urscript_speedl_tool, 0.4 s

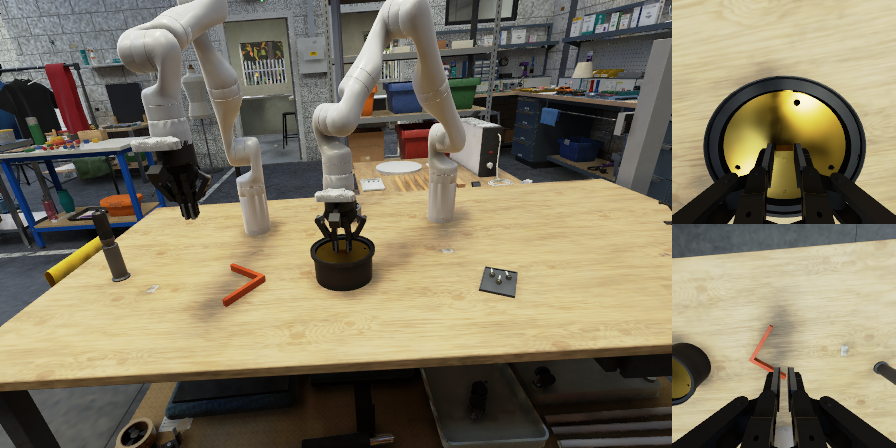R -340 248 711, 0 100 0, -100 0 6, 8. L -10 401 799, 0 100 0, -99 0 15, 22. Camera 501, -3 40 92, 100 7 0

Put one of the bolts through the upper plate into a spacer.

speedl(in_tool([0.000, 0.000, 0.000, 0.00, 0.00, 0.00]), a=5) # right
rq_move(228) # right
speedl(in_tool([-0.001, -0.001, -0.029, 0.00, 0.00, 0.00]), a=5) # left
rq_move(188) # left
